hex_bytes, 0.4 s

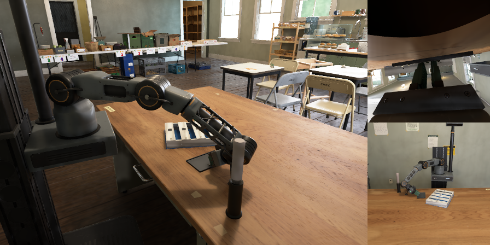R 110 489 808, -38 60 70, -87 0 -48, 13. Base. Camera 514, -1 38 93, 100 2 0

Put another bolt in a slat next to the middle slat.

8098018057F78007F8FFF800800800
